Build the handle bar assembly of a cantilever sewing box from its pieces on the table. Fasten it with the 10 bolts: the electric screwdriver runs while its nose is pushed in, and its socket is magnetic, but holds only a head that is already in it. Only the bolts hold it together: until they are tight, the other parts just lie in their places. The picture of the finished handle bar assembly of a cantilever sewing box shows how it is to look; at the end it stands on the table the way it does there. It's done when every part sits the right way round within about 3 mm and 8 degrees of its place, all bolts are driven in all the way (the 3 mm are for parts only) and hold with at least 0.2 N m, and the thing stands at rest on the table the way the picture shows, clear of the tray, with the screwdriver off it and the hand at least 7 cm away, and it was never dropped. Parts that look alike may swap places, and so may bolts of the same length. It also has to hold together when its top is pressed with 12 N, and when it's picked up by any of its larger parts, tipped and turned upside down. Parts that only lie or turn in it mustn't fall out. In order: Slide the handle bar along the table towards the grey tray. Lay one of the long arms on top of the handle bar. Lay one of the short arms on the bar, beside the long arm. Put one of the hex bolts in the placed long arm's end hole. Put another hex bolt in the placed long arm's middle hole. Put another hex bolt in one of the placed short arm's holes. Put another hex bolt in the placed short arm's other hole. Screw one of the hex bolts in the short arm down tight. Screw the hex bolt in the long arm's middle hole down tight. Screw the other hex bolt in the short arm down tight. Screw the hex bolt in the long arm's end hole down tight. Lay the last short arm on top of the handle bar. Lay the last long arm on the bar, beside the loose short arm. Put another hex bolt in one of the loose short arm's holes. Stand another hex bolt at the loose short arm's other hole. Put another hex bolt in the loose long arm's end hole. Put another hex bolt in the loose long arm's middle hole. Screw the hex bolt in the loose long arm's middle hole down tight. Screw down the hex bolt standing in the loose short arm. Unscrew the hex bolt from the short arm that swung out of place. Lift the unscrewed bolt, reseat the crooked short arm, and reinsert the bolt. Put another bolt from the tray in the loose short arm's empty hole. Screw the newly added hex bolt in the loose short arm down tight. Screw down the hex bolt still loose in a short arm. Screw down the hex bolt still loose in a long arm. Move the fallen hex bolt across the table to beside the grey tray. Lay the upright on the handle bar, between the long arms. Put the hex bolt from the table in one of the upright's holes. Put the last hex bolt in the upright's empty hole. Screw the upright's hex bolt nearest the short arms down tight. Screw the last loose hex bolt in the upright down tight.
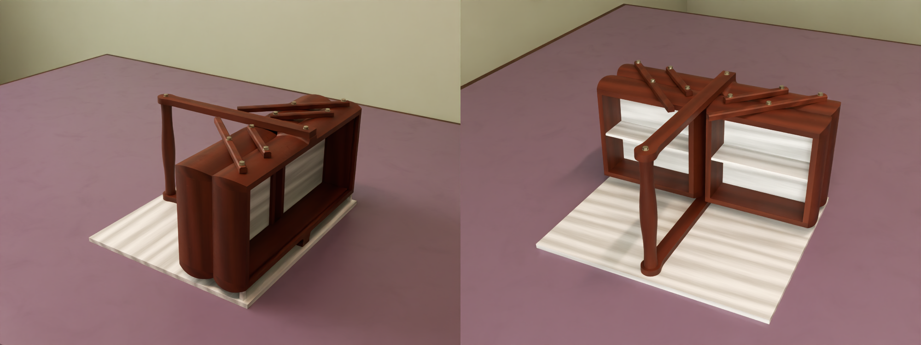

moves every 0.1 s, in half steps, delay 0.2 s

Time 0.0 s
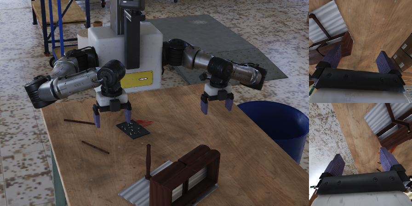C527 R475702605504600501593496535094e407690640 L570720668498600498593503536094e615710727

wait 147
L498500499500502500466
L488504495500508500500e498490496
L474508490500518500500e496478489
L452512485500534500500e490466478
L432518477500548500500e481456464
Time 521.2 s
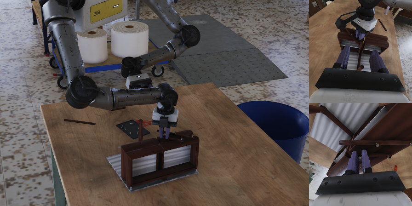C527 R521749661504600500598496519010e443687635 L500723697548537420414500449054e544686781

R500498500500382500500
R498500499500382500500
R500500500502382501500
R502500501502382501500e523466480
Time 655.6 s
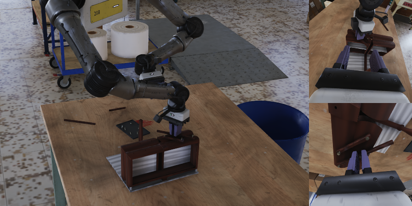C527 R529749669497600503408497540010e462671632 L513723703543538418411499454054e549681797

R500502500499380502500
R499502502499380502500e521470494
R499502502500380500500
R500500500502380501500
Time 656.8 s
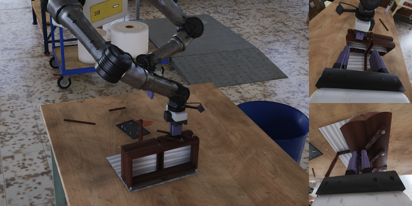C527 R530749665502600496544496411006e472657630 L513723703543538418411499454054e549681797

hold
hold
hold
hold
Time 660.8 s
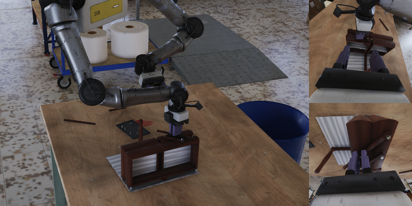C527 R530749666503600496579496439010e449696654 L512723703543538418411499454054e549682797

R501500498500378500500
R500500500501380498500
R500500500502382501500e515466465
R500500500502382501500
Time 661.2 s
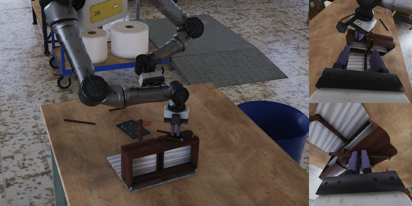C527 R532749667505600500599495515010e452690645 L513723703543538418411499454054e549682797

R500500500500380500500
R499500502500380500500
R499500502500380500500e520466475
R500500500500380500500
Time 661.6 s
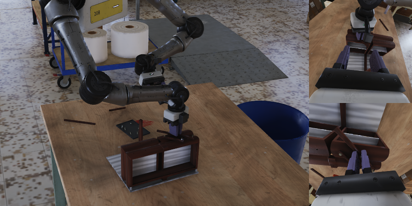C527 R532749668503600503550496586010e455683639 L513723703543538418411499454054e549682797

R501500498500382500500
R502502501502382501500
R500500500502380501500
R501500498500380500500e520468486
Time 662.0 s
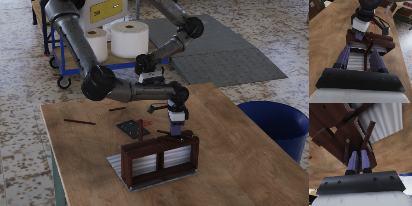C527 R530749669500600504464496593010e459676634 L513723703543538418411499454054e549682797

R500500500500382500500
R500500500500382500500
R500500500500380500500
R502500501500380500500
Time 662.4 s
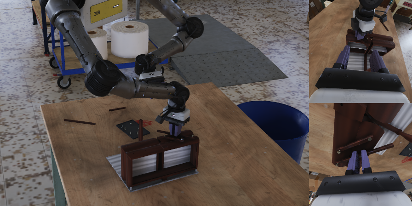C527 R529749669497600502405496531010e463670632 L513723703543538418411499454054e549682797

R502500501500380500500e521470494
R500500503500380500500
R500500500500380500500
R500500500500382500500
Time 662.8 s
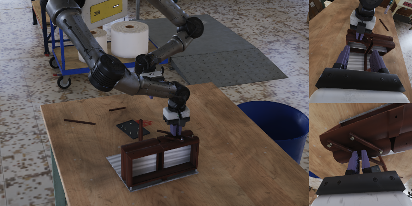C527 R528749667496600498417496444010e467664631 L513723703543538418411499454054e549681797

R498502499500382500500
R498500499500382500490e517474499
R500500500500380500500
R500500503500386500500
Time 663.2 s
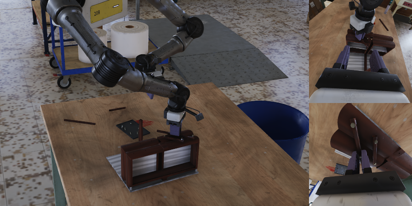C527 R529749666500600496503496400010e470659630 L513722703543538418411499454054e549681797

R500500503500426500500
R499500502502472501500
hold
R499500502500500500500
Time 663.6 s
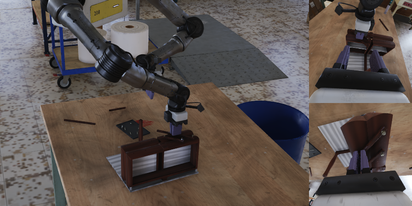C527 R530749665501600496546496411006e472657630 L513723703543538418411499454054e549681797

hold
hold
hold
hold
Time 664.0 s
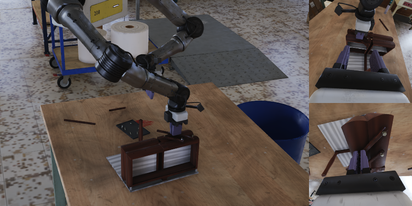C527 R530749665502600496546496411006e472657630 L513723703543538418411499454054e549681797

hold
hold
hold
R499500502500522500500
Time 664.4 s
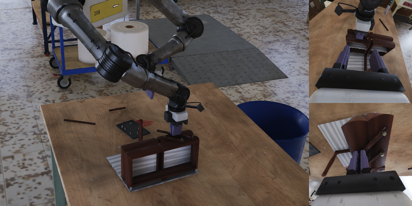C527 R530749665502600496546496411006e472657630 L513723703543538418411499454054e549681797

R499502502502570501500
R499502502502606501500e489516498
R497502500500618500500
R497502500500618500500
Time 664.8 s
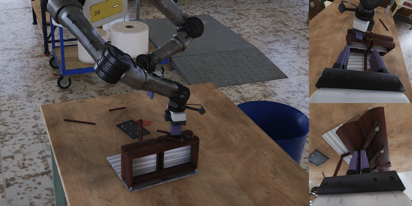C527 R529749666499600496491496400006e471659630 L513723703543538418411499454054e549681797

R497502500500618500500
R497502500500620500500
R499502502502620501500e486522504
R500502500502620501500
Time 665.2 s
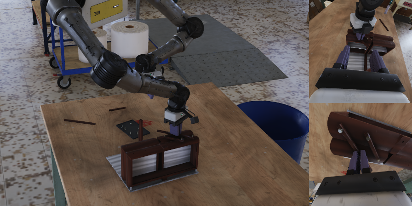C527 R528749667497600498424497435006e467664630 L513723703543538418411499454054e549682797

R500502500502620501500
R500502500500620500500
R500502500500620500500
R500502500500620500500e486524509
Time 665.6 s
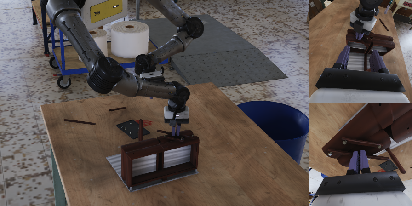C527 R529749669497600502405496530006e463670631 L513723703543538418411499454054e549682797

R500502500500618500500
R500502500500618500500
R500502500500618500500
R500502500500618500500e484526515
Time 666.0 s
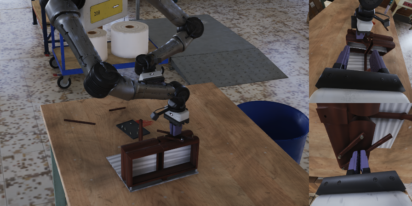C527 R530749669499600504454496589006e460675634 L513723703543538418411499454054e549682797

R498502499500620500500
R498502499500620500500
R497502500500618500500
R497502500500618500500e484528524
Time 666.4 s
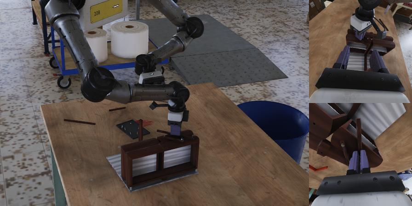C527 R532749668503600503550496586006e456682638 L513723703543538418411499454054e549682797

R498502499500618500500
R497502500500620500500
R497502500500620500500
R499502502500618500500e488528532
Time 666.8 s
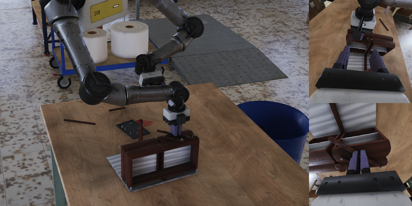C527 R532749667505600500599495515006e453688644 L513723703543538418411499454054e549681797

R500502500499618502500
R500502500502618501500
R498502499500620500500e488530540
R498502499500574500514
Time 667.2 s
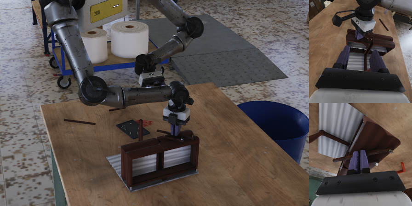C527 R531749666503600497581496441005e450695652 L513723703543538418411499454054e549681797

R498502499500482500505
R500502497500410500500
R500500497500382500500e511468457
R498502499500378500500
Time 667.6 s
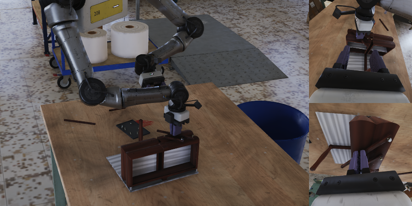C527 R531749665503600497580496440007e450695652 L513723703543538418411499454054e549682797

R502500501500380500500
R500500503500382500500e515468462
R502500501501380498500
R500500497502382501500
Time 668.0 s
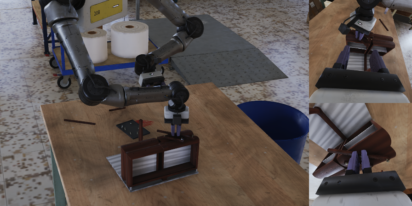C527 R532749667504600500593496536010e453688643 L513723703543538418411499454054e549682797

R500500500502382501500
R499502502500382500500e516468476
R499502502500382500500
R498502499500380500500
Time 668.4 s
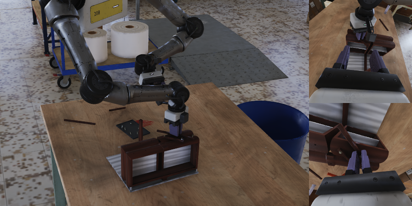C527 R532749669503600503541496591010e456682638 L513723703543538418411499453054e549682797

R500500500500380500500
R500502500500382500500
R498502499500382500500e519468485
R497502497500382500500
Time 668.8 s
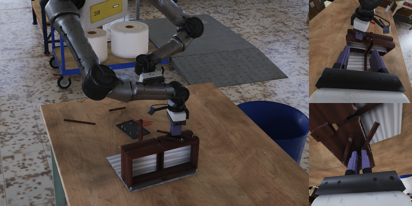C527 R530749670499600504445496583010e460676634 L513723703543538418411499454054e549681797

R497502497500382500500
R498502499500380500500
R500500500500380500500
R500500503499382502500e521472494
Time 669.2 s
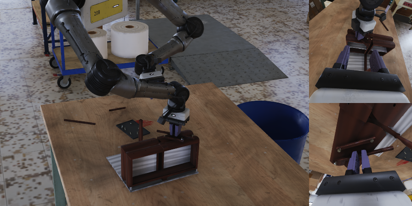C527 R528749668497600502400496509010e463669631 L513723703543538418411499454054e549681797

R500502503500382500500
R502502501500380500500
R500500503500382500500
R499502504500382500500e520474499
